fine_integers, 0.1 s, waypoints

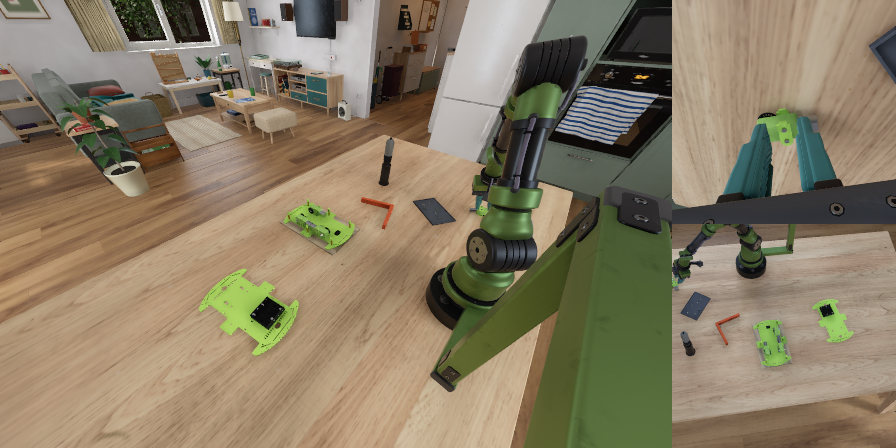R 82 -387 65, -10 -32 -94, 91 35 -21, 25. Camera 37 439 553, 50 -54 -67, -73 -68 0
8204,-38726,6510,16723,25007,-4915,2529

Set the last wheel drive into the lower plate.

8067,-39397,5090,16728,25005,-4913,2529
